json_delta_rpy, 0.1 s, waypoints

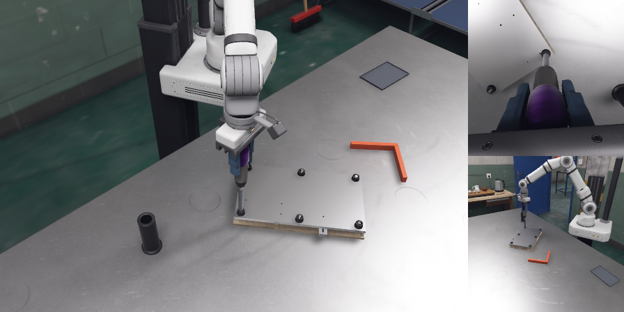R 257 -510 961, 1 0 -100, -31 -95 0, 34. Base. Camera 449 -1152 1651, -22 67 -71, 95 31 0

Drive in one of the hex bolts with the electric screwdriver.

{"arm": {"position": {"x": 2.0, "y": -1.2, "z": -2.0}, "rotation": {"roll": 0.3, "pitch": 0.1, "yaw": 0.1}, "grip": 0.00}, "base": {"forward": 0.1, "left": 0.0, "turn_left": 0.0}}
